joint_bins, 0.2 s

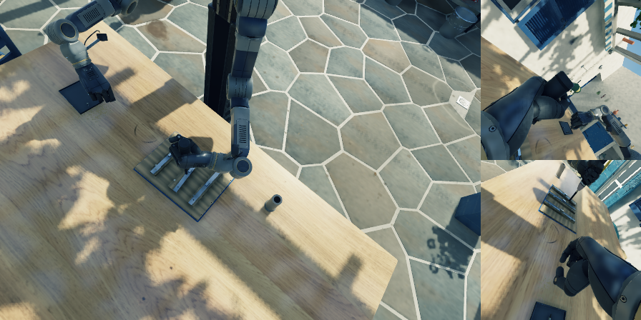R joints 52 28 -68 86 60 -80 -66, 433 -116 94, 0 0 -100, 14 99 0, 2, tips 18 35 107, 19 59 108, 6 44 74, -10 40 66, -21 39 60. L joints 44 14 -2 64 96 -102 -15, 430 233 223, -9 -99 7, -99 8 -14, 0, tips 36 -62 103, 20 -35 71, 6 -34 71, -8 -29 67, -21 -28 66. Torso joints 660. Base. Camera 662 555 907, -42 -15 -89, -63 76 17

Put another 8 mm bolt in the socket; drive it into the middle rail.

128 128 128 128 128 128 128 4 128 128 128 128 128 128 128 128 128 128 128 128 128 128 128 126 133 127 117 128 130 122 0 128 128 128 128 128 128 128 128 128 128 128 128 128 128 128 128 128 128 128
